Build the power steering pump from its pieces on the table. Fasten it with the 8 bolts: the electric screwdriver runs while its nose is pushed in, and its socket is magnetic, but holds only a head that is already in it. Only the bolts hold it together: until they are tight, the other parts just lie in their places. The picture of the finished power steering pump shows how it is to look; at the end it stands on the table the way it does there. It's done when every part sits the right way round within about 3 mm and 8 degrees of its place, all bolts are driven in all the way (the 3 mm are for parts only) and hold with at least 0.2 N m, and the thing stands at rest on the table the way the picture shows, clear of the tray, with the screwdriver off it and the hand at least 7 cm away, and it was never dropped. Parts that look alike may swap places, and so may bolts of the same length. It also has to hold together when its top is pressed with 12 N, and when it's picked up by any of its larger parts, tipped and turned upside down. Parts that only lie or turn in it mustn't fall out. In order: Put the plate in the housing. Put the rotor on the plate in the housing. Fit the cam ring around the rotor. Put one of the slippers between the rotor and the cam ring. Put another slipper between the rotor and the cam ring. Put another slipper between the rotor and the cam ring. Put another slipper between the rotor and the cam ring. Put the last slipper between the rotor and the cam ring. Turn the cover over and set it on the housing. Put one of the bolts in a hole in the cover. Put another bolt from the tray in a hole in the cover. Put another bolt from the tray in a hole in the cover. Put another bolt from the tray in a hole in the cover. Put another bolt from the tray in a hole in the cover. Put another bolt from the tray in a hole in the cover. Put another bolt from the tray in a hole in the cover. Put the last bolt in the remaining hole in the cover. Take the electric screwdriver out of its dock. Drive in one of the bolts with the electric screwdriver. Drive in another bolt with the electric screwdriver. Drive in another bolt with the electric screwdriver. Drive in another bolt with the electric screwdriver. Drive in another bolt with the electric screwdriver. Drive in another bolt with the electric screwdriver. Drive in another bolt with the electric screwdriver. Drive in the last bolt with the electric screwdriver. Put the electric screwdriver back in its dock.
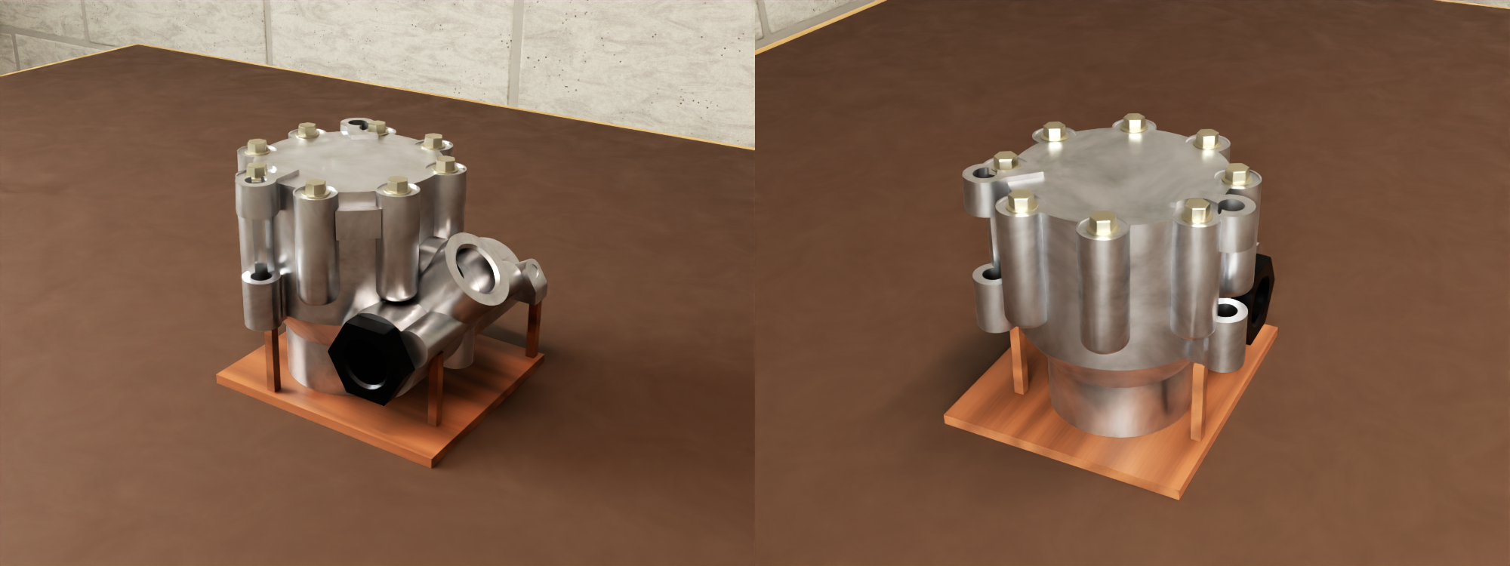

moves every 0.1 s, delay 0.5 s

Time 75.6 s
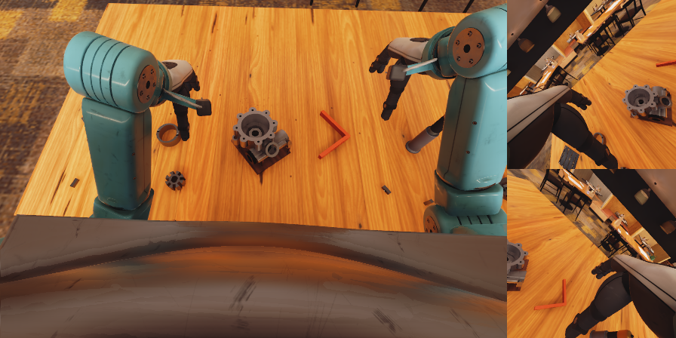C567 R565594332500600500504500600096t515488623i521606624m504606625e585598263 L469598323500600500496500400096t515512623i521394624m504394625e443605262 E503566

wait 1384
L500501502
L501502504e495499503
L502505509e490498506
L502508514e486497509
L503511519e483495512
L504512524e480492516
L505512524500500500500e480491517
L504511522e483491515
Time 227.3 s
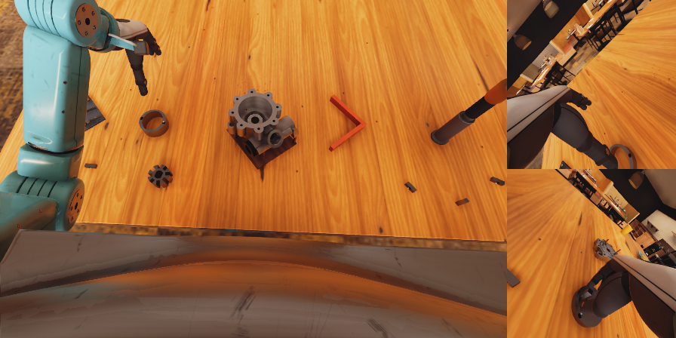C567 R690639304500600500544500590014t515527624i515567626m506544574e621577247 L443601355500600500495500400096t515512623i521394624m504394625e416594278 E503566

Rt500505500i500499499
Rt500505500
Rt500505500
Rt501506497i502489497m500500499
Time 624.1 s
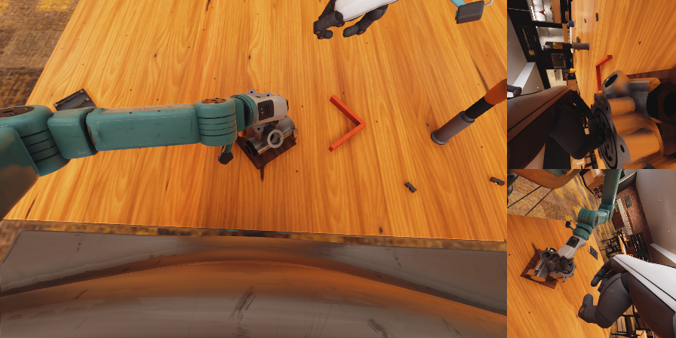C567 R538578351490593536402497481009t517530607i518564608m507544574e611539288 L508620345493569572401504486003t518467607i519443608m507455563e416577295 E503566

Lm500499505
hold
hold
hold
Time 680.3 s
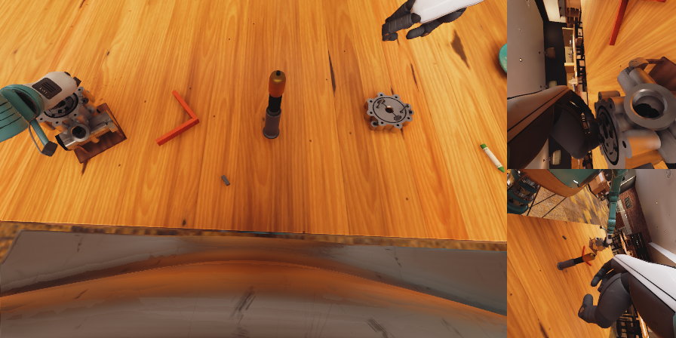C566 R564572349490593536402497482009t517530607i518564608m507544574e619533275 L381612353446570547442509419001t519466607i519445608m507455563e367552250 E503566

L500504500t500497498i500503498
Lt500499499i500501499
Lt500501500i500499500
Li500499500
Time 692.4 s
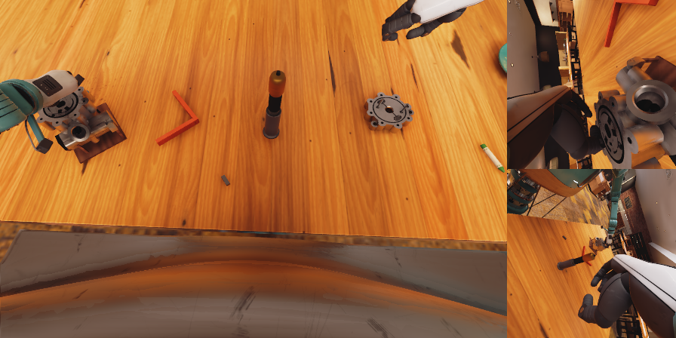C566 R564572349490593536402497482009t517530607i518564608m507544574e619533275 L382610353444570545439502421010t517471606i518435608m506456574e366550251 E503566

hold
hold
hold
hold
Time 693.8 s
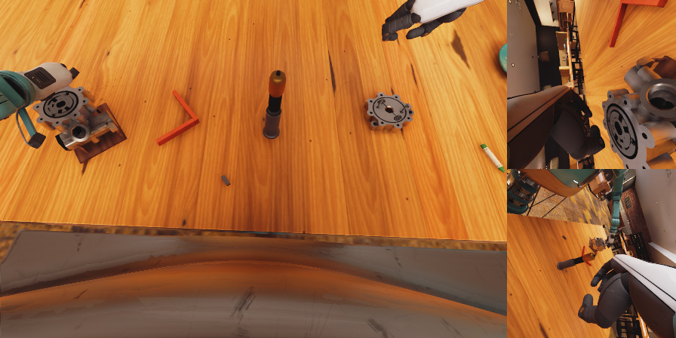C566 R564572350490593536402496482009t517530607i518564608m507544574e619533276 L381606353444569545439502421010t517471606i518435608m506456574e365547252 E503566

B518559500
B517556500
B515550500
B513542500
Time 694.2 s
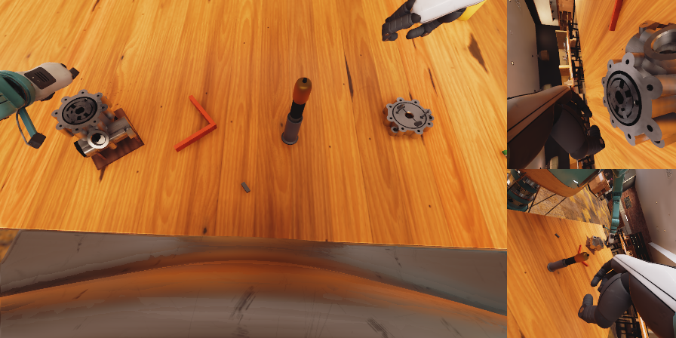C566 R562580350490593536402496481009t517530607i518564608m507544574e617541276 L379615353444570545439502421010t517471606i518435608m506456574e363555251 E503566

B510531500
B506518500
hold
hold
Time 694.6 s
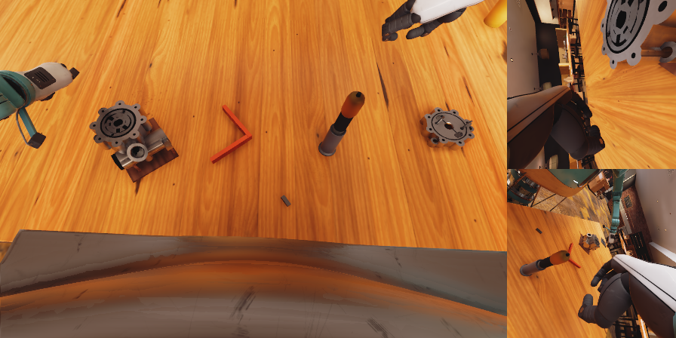C566 R563575352490593535402497481009t517530607i518564608m507544574e619537278 L380610354444570545439502421010t517471606i518435608m506456574e365551252 E503566

R502500499
hold
L499501500
hold
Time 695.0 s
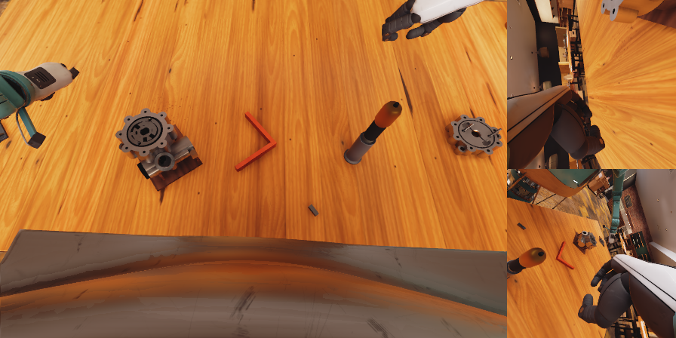C566 R563577352491593536402497482009t517530607i518564608m507544574e619538278 L381612357445570546438503421010t517471606i518435608m506456574e364552255 E503566

hold
hold
hold
hold
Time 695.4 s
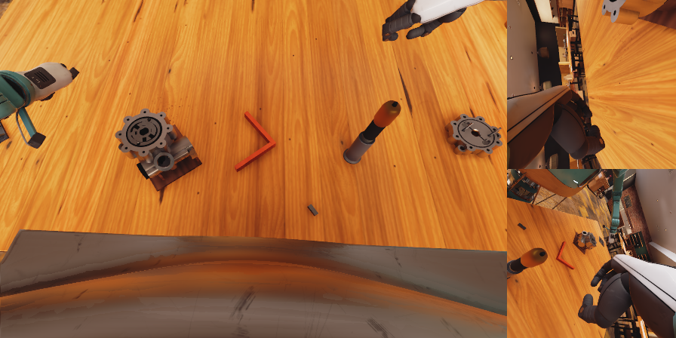C566 R568577351490593536402497481009t517530607i518564608m507544574e623538277 L385612354444570545439502421010t517471606i518435608m506456574e369552252 E503566

hold
hold
hold
hold
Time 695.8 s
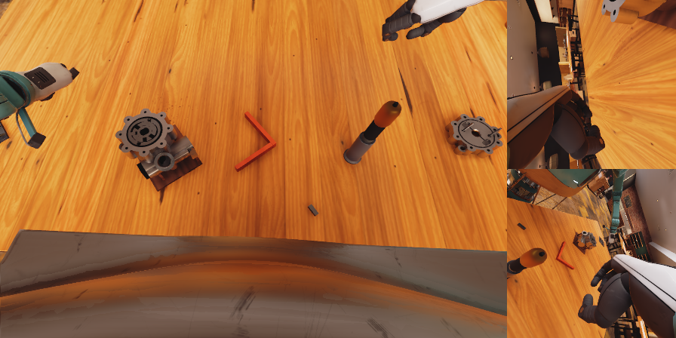C566 R568577351490593536402497481009t517530607i518564608m507544574e623538277 L385612354444570545439502421010t517471606i518435608m506456574e369552252 E503566

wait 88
L501500500
L505498498499500499500
L510496495498501498500
L518494492497501496500
L526492489495502494500
L534490485493502492500
L540490482492503491500
L545491481492503490500
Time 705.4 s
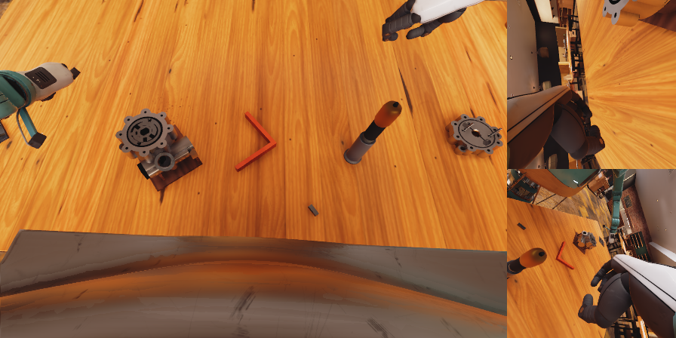C566 R564577352490593536402497482009t517530607i518564608m507544574e618538278 L382611356445570545438502421010t517471606i518435608m506456574e364552255 E503566

L547491481491503489500
L547493480491503489500
L547494480491503489500
L548495480491503490500
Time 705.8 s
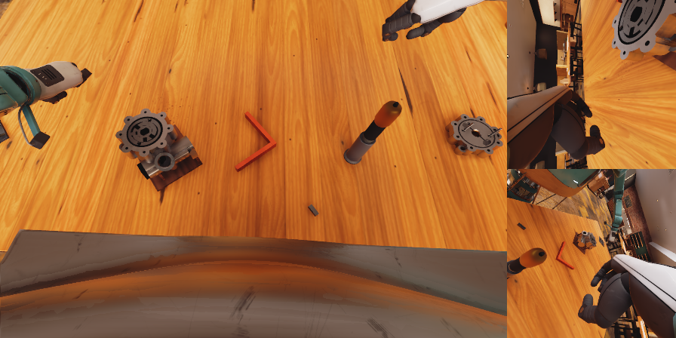C566 R564577352490593536402497482009t517530607i518564608m507544574e618538278 L394608351453579541436502423010t517471606i518435608m506456574e363549255 E503566

L549497480490503490500t500501500
L548498481490503490500
L548498481490503490500
L548499480490503490500
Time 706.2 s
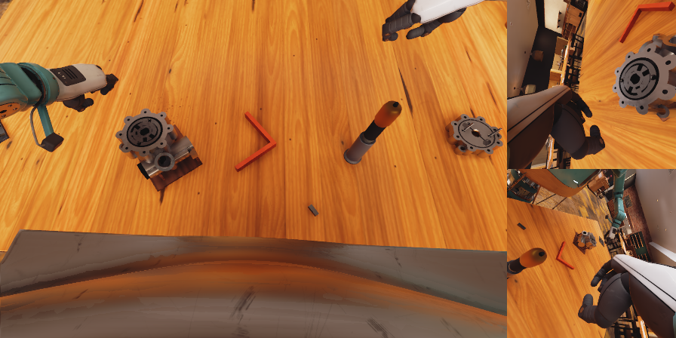C566 R564577352490593536402497482009t517530607i518564608m507544574e618538278 L414605342467589532433502425010t517471606i518435608m506456574e364550257 E503566

L548501480490503490500
L547502481490503490500
L547502481490503490500
L547503481490503491500
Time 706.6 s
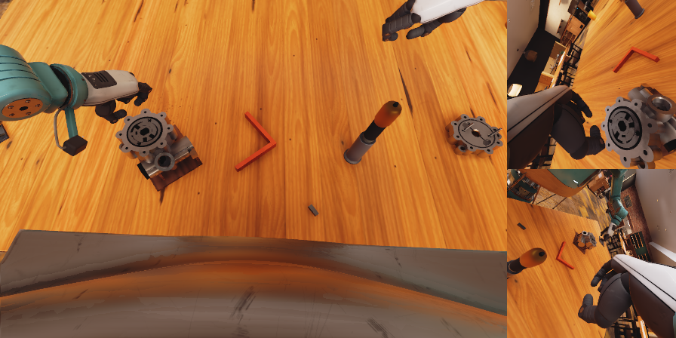C566 R564577352490593536402497482009t517530607i518564608m507544574e618538278 L435604333482596520431502428011t517471606i518435608m506456574e368559262 E503566

L548505481490503491500
L548506481490503491500
L547508480490503491500
L547510481489503491500
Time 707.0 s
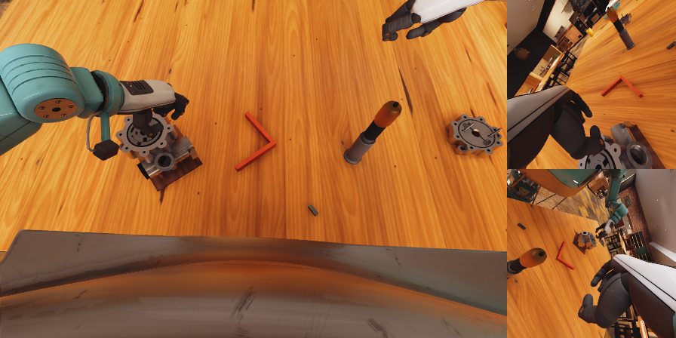C566 R564577352490593536402497482009t517530607i518564608m507544574e618538278 L456604324496600506428501431011t517472606i518435608m506456574e377570270 E503566

L547512481489503490500i500499500
L547514482489503491500
L546516481490503491500
L545518481490503491500
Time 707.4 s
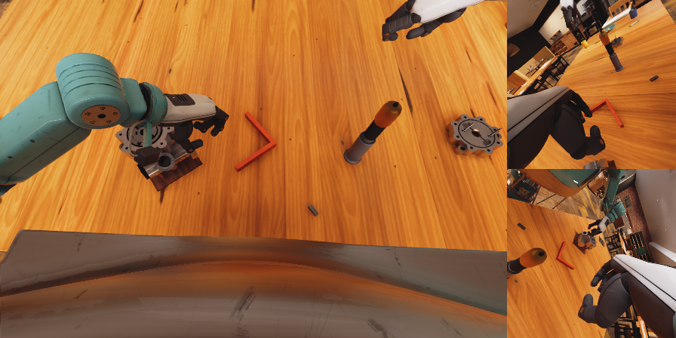C566 R564577352490593536402497482009t517530607i518564608m507544574e618538278 L476606315509599491425501434011t517472606i518435608m506456574e389581276 E503566

L544520482489503491500
L543524483489503492500
L542527484489503492500
L539532485489503492500
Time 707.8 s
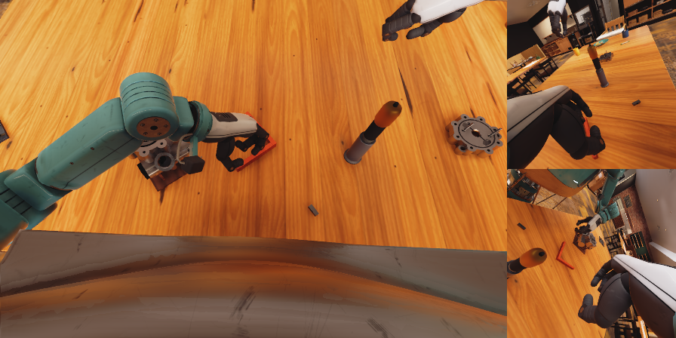C566 R564577352490593536402497482009t517530607i518564608m507544574e618538278 L497612306520594474422500437012t517472606i518434608m506456574e402590278 E503566

L534534487490502492500
L528536489491502493500
L522534491492502494500
L516530493494501495500
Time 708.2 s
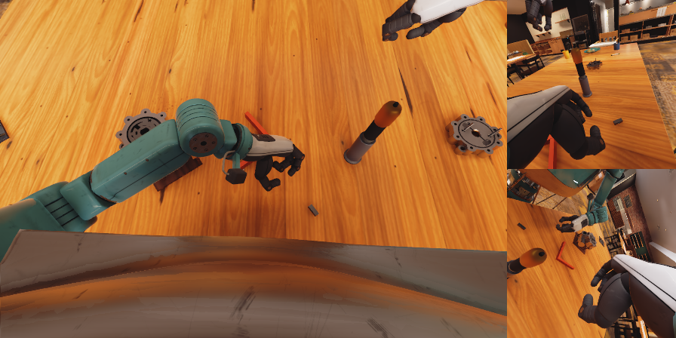C566 R564577352490593536402497482009t517530607i518564608m507544574e618538278 L515621298529586459419499441012t517472606i518434608m506456574e416597276 E503566

L510524496496500497500
L505515498
L502508499
L501504499
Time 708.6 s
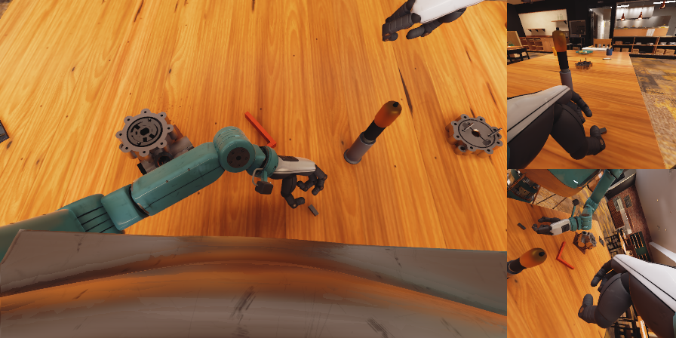C566 R568577351490593536402497481009t517530607i518564608m507544574e623538277 L534635290536575445417499444012t517472606i518434608m506456574e432602270 E503566

hold
hold
hold
hold
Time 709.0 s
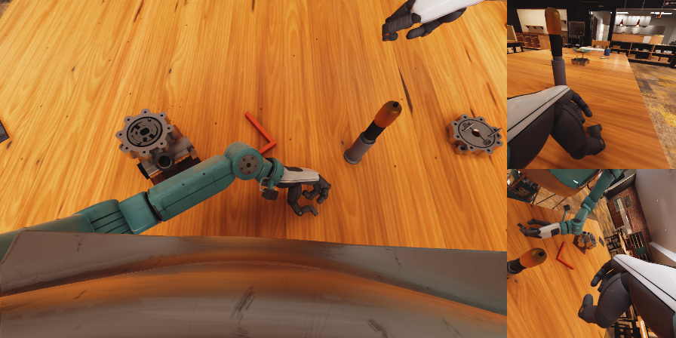C566 R564577352490593536402497482009t517530607i518564608m507544574e618538278 L533643290538571441416499445012t517472606i518434608m506456574e432603270 E503566

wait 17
L500501500
L500503500
L500506500
L500510500500501499500
L500511500
L500509500
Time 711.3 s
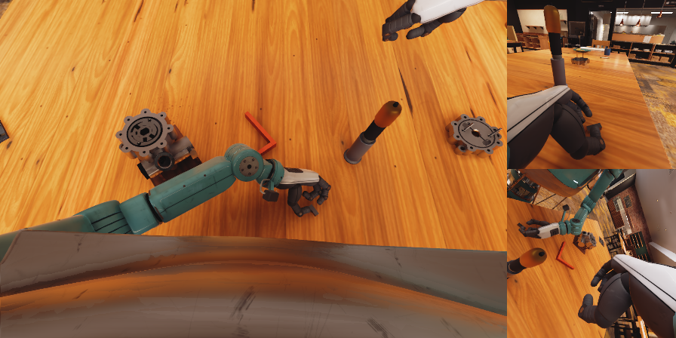C566 R564577352490593536402497482009t517530607i518564608m507544574e618538278 L533643290538571441416499445012t517472606i518434608m506456574e432603270 E503566

L500505500
L500502500
hold
hold
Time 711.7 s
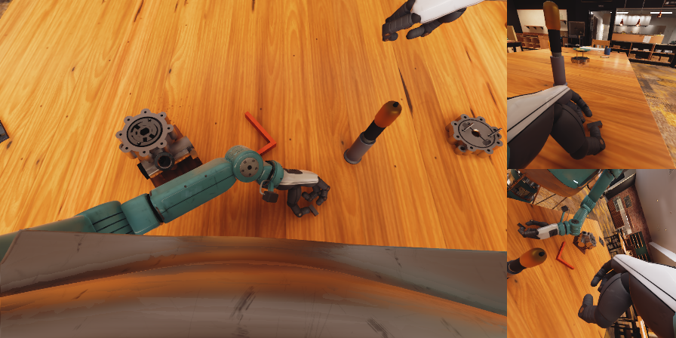C566 R564577352490593536402497482009t517530607i518564608m507544574e618538278 L534646290538571441416500446012t517472606i518434608m506456574e433603270 E503566

hold
Li499500499
hold
Lt500501500
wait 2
Lt500495500i500504500
Li500504501
hold
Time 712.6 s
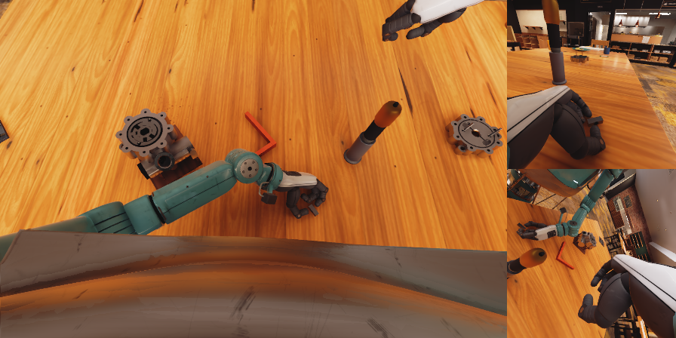C566 R568577351490593536402497481009t517530607i518564608m507544574e623538277 L538649288538571441416500445012t518472606i517434607m506456574e439604267 E503566

Li501505500
Lt500499500i501505500
Lt500499500i501505500
Lt500498500i500505500
Lt500497500i500505500
Lt500500501i500501499
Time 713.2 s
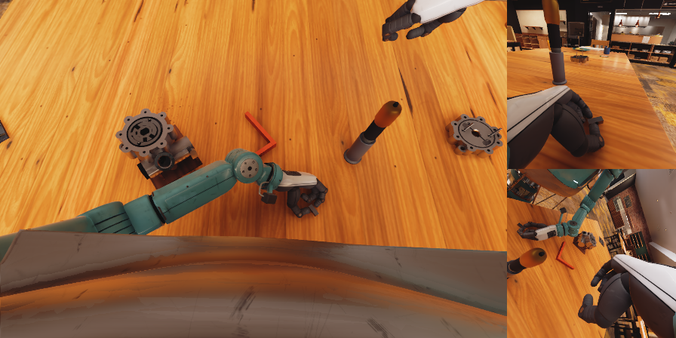C566 R564577352490593536402497482009t517530607i518564608m507544574e618538278 L533648290538571441416500446006t518467606i518437608m506456574e434603269 E503566

Lt500499499i500502498m500500499
L500500500t500497498i501504497m500500497
L500497500t500495497i501506497
L501494500m500500497
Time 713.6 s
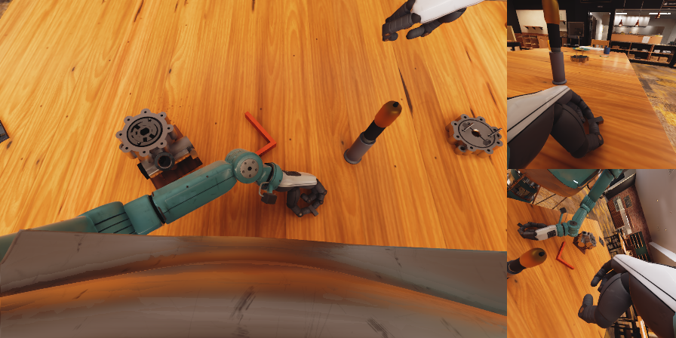C566 R564577352490593536402497482009t517530607i518564608m507544574e618538278 L533648290538571441416500446002t518466606i518443608m506456574e434603269 E503566

L500490500t501494497i501507497m500500497
L500489500m500500497
L500491501m500500497
L500495500m500500497
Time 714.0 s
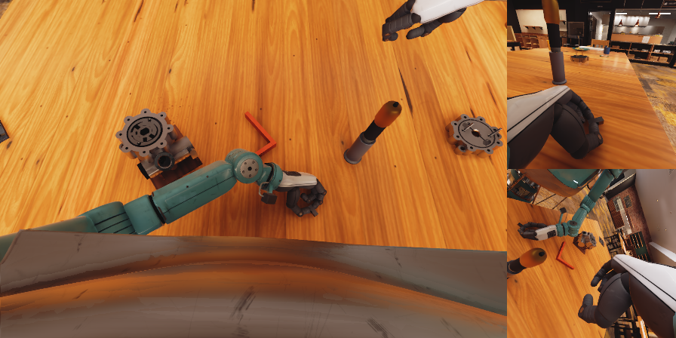C566 R564577352490593536402497482009t517530607i518564608m507544574e618538278 L533648290538571441416500446000t518465606i519444607m506456572e434603269 E503566

Lm500500497
L500499500m500500497
Lm500500497
hold
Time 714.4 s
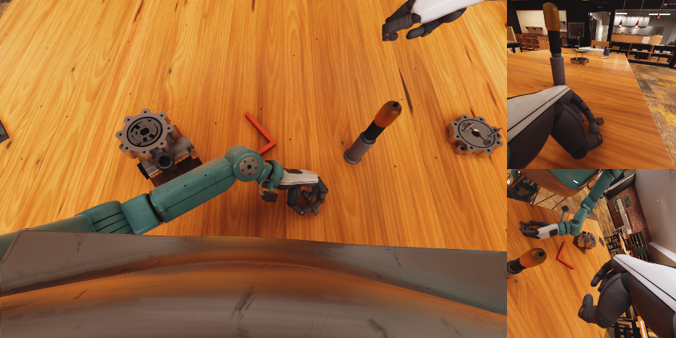C566 R564577352490593536402497482009t517530607i518564608m507544574e618538278 L534644290538571441416500446000t518465606i519444608m506456569e433603270 E503566

Lm500499498
hold
hold
hold
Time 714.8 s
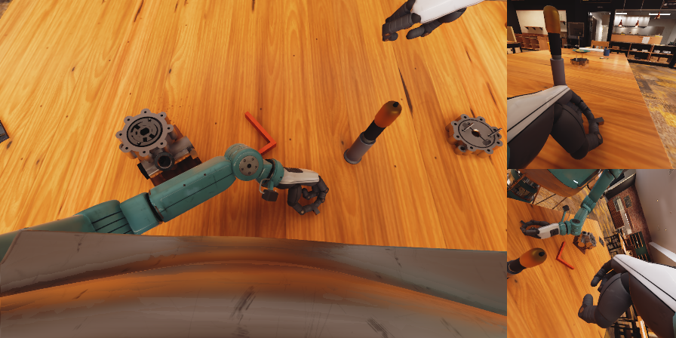C566 R564577352490593536402497482009t517530607i518564608m507544574e618538278 L533644290538571441416500446000t518465606i519444608m506456565e433603270 E503566

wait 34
L499499500i501506497
L497498501501502501500t500495498i501505498
L493495502503504501500
L489491504505507501500
L484487506506509501500
L479484508508512501500t501496498
L476482509510514501500i501504497
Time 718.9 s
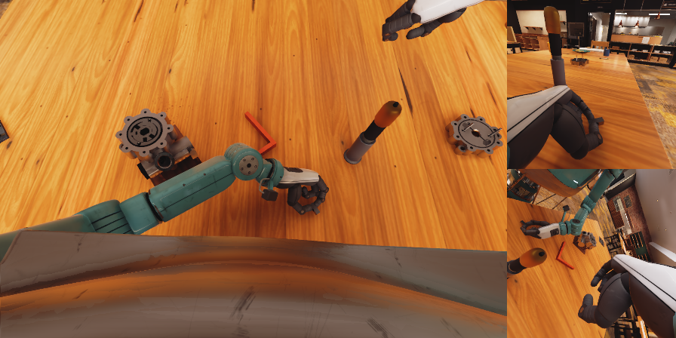C566 R564577352490593536402497482009t517530607i518564608m507544574e618538278 L533643290538571441416500446001t518465606i519444608m506455563e432603270 E503566

L473481510510516501500
L471481510510516500500
L471481510511516499500
L471482510511516499500
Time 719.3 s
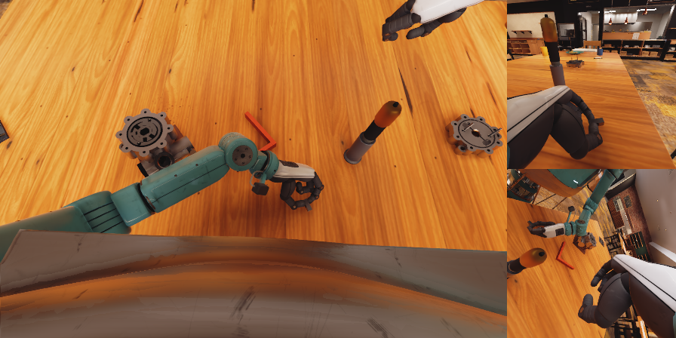C566 R568577351490593536402497481009t517530607i518564608m507544574e623538277 L532640290531576443411502455001t517465606i519444608m506455563e434602271 E503566

L470483510510516499500
L469484511510516498500
L469484511510516497500
L469485510510516496500
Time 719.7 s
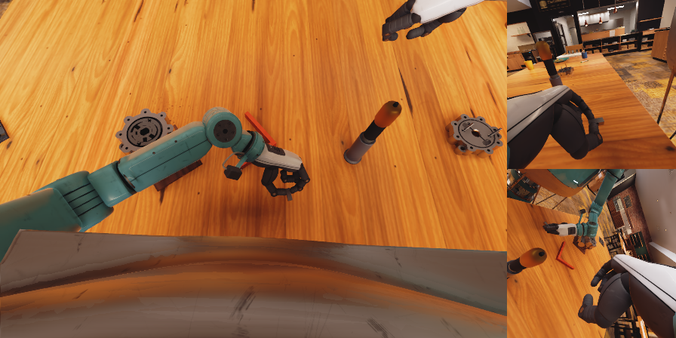C566 R564577352490593536402497482009t517530607i518564608m507544574e618538278 L516632296518585450403507477001t518465606i519444608m506455563e422596280 E503566

L469486510510516496500
L469487510509516496500
L469487511509516495500
L468488512509516494500
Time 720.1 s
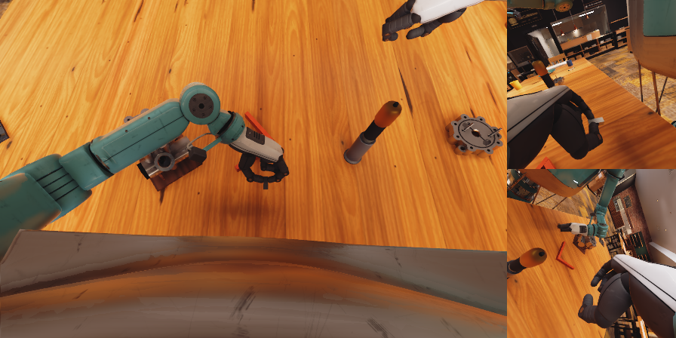C566 R564577352490593536402497482009t517530607i518564608m507544574e618538278 L503625301510592461401512502001t518465606i519444608m506455563e415591285 E503566

L467489511508516494500
L467490511508516494500
L467490511508516493500
L466491511507516492500
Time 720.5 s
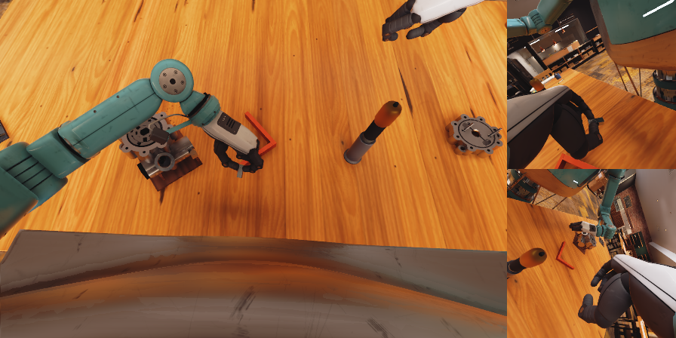C566 R564577352490593536402497482009t517530607i518564608m507544574e618538278 L489619306509596473405516527001t518465606i519444608m506455563e407586288 E503566

L466492511507516492500
L466493511507516492500
L466493512506516491500
L465495513505516491500
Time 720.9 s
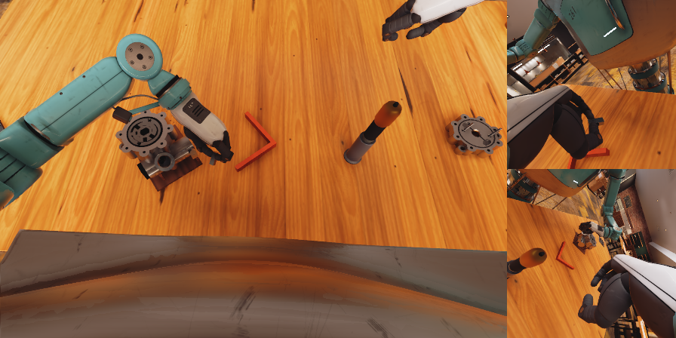C566 R564577352490593536402497482009t517530607i518564608m507544574e618538278 L476614311513598483416520550001t518465606i519444608m506455563e400581288 E503566

L465497513505516491500e492488504
L465499512505516491500e491484506
L466501512504515491500e492481507
L470503511503513492500e495482508
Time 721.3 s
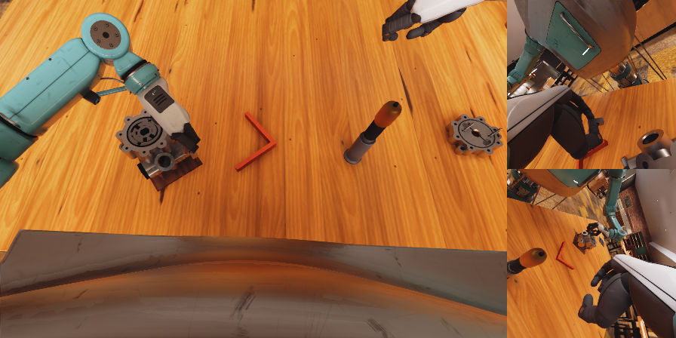C566 R564577352490593536402497482009t517530607i518564608m507544574e618538278 L462611316522597489432523570001t518465606i519444608m506455563e395577287 E503566

L476506509502511493500e499486508
L482509507502509495500e501491507
L488509505501506497500
L493508503501504498500e501496504
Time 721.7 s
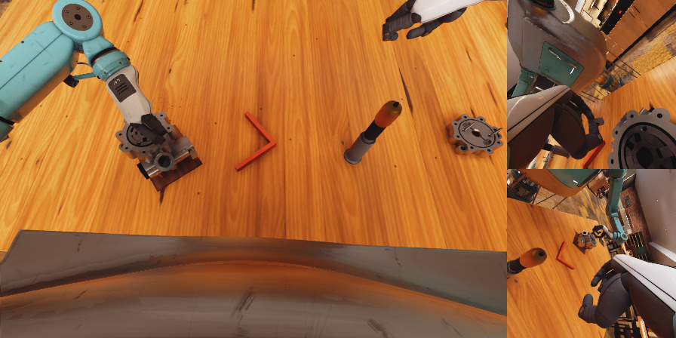C566 R564577352490593536402497482009t517530607i518564608m507544574e618538278 L447610322532594489454526585001t518465606i519444608m506455563e391572289 E503566

L497506501
L499504500
hold
L500501500
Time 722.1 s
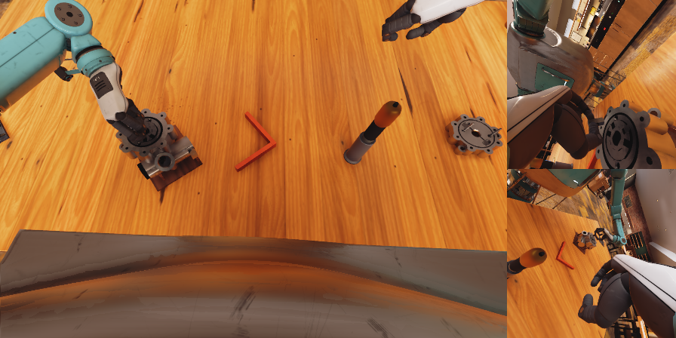C566 R568577351490593536402497481009t517530607i518564608m507544574e623538277 L443613323540591486469527591001t518465606i519444608m506455563e395566289 E503566

hold
hold
hold
hold
